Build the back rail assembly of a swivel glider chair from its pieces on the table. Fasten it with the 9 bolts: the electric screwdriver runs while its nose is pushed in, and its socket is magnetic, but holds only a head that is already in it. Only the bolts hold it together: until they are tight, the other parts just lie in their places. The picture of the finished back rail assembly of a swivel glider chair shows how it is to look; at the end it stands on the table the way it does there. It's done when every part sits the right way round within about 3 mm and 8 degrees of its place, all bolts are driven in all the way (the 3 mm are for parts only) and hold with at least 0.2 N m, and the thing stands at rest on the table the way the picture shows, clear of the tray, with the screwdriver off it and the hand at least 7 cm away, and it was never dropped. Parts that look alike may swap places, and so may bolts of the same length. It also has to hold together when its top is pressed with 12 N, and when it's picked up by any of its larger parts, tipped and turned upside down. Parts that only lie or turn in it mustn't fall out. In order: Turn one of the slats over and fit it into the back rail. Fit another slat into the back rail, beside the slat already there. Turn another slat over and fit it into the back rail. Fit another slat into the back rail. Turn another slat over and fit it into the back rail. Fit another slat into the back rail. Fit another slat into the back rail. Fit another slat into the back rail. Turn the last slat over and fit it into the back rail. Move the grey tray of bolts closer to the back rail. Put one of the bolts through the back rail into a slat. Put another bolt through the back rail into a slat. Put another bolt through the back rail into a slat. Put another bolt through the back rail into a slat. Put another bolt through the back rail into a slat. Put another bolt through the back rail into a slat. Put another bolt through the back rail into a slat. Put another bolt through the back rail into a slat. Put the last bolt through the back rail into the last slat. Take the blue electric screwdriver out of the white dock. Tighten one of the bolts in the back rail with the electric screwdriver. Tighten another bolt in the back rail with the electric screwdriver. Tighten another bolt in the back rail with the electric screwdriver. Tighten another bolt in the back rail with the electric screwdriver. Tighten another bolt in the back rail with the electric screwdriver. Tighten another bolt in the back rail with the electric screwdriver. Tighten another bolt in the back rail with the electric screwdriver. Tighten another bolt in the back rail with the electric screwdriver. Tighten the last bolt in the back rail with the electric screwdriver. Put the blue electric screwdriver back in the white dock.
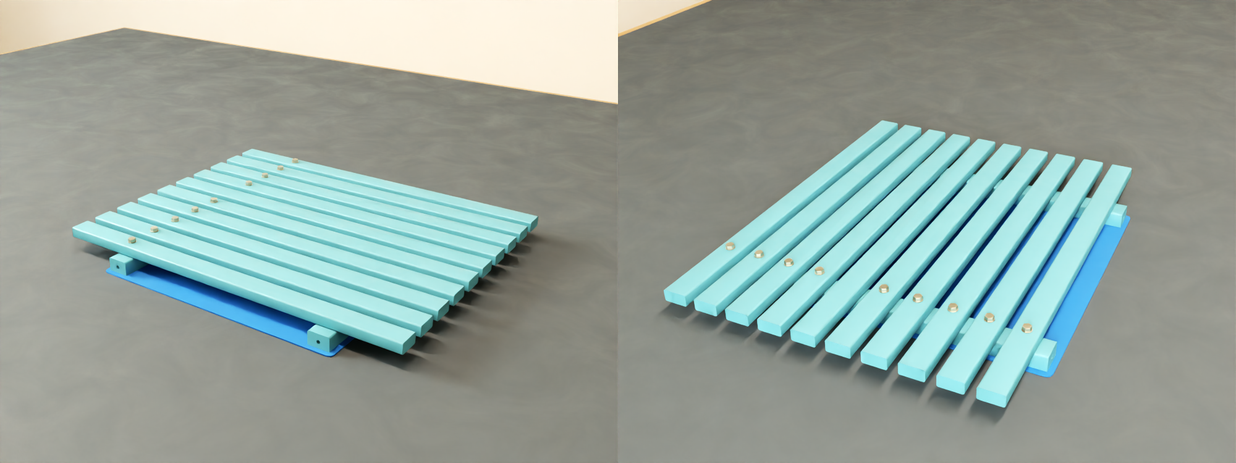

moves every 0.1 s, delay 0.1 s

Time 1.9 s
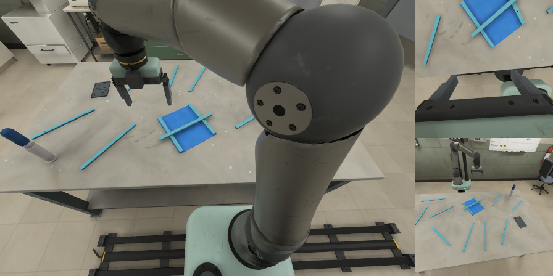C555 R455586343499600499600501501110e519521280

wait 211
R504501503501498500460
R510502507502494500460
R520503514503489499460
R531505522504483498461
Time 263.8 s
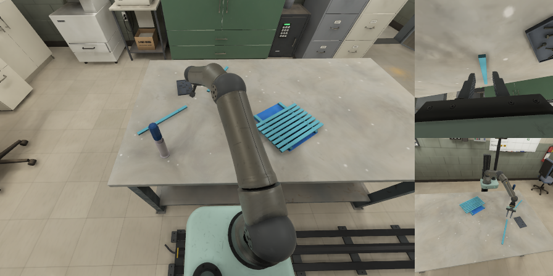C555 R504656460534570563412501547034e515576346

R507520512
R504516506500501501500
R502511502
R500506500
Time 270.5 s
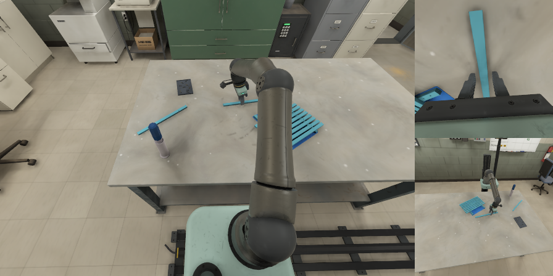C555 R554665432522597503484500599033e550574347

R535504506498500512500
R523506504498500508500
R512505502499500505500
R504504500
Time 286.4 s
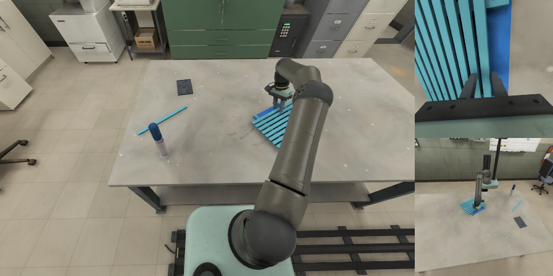C555 R600662412516596476449529581030e575580341

R485481503502500499500
R472482505503499498500
R460485507505498497500
R451490507505498497500
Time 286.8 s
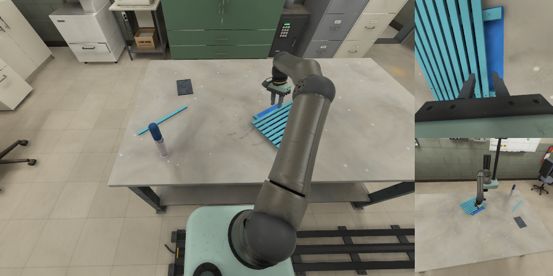C555 R593655413519596478450528582034e571573340

R449491505506498497500
R448492503506498497500
R448493501506498497500
R447494500506498497500e477484496
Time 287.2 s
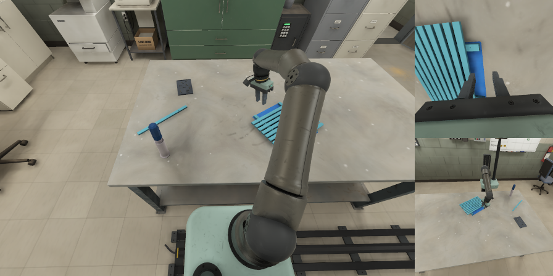C555 R571651415524596487448524582034e561563338

R446493500506498497500
R447493499505498496500
R447494498505498496500
R448496496506498497500
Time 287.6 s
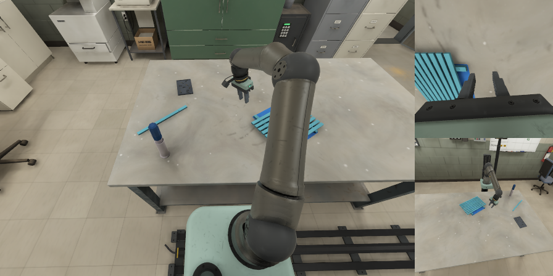C555 R548648416530595497447519583034e550557337

R449496495506498497500
R450496493505498496500
R450496493505498496500
R451495492505498497500
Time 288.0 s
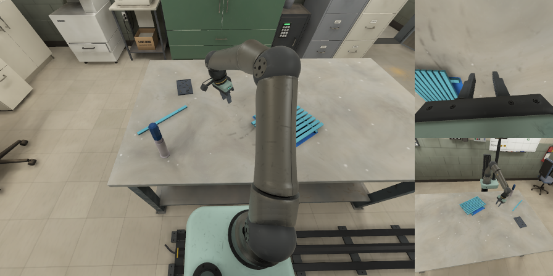C555 R525646413535594506445515582034e537553335

R452496491505498497500
R452497490505498497500
R451498489505498496500
R452499488505498496500e473503497
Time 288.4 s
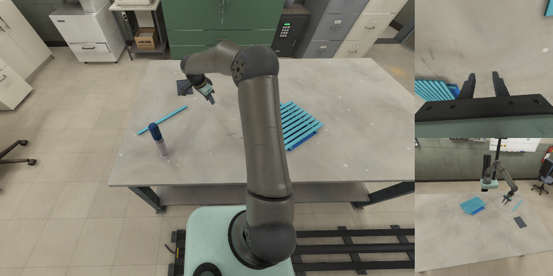C555 R503644410539591514444512582034e524552333

R452500488505498497500
R453501487505498497500
R453501486505498496500
R453500486506498496500
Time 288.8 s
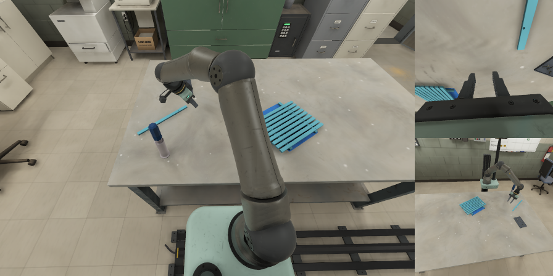C555 R482644404544587522442509581034e511554332

R453501486505498496500
R454502485505498496500
R455502484505499496500
R455502483505499496500
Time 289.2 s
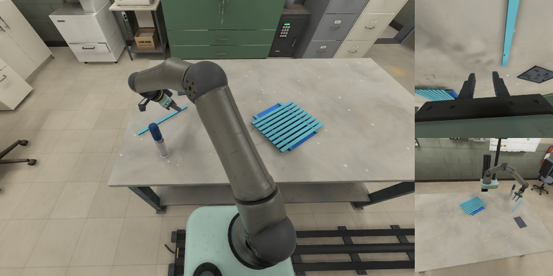C555 R462644398548582530440506580034e496559329

R454502483505498496500
R455503481505498497500
R456503479506498496500
R457504478506498496500
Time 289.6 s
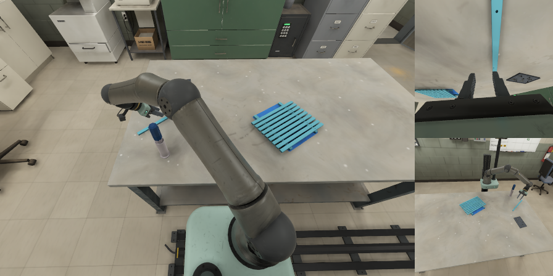C555 R441645391552577537439504579034e481567324

R457505476505498496500
R459505475505498496500
R461506475505498496500
R469506478504499497500
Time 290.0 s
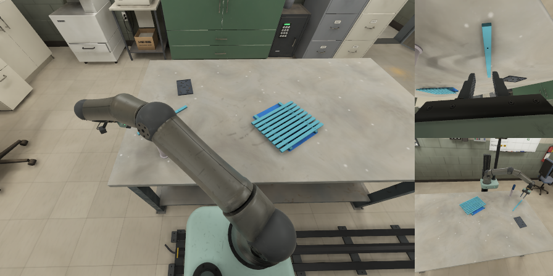C555 R423647380555570544437501577034e467578316

R479505484503499498500
R489503492
R495501497
hold
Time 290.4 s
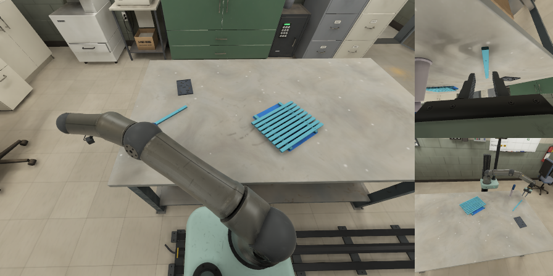C555 R412649373557566548435500576034e458587310

hold
hold
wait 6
R501503501
R502510503
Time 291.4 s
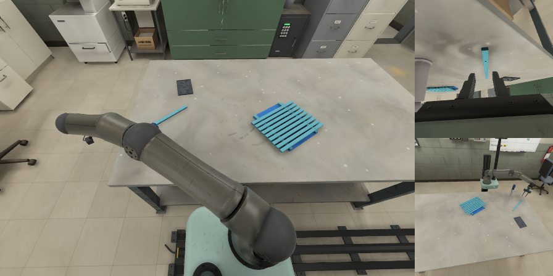C555 R412649373557567548435500576034e458587310

R504518506
R505528508
R504531509500501500500
R502526506e499521506
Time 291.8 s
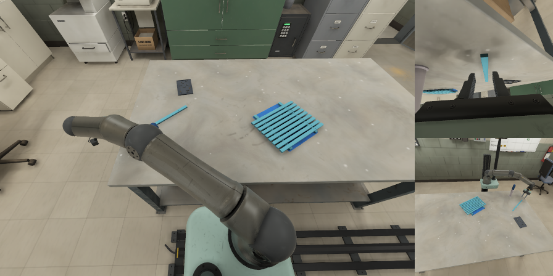C555 R414657376557566548436500576034e458591312

R500517502
R500510501
R499505500
R500502500
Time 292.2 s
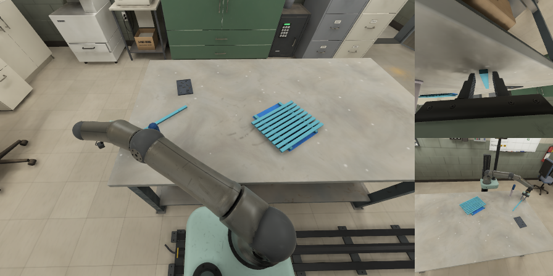C555 R414665377558566548436500577034e458598313

hold
hold
hold
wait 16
R500500500500500500466
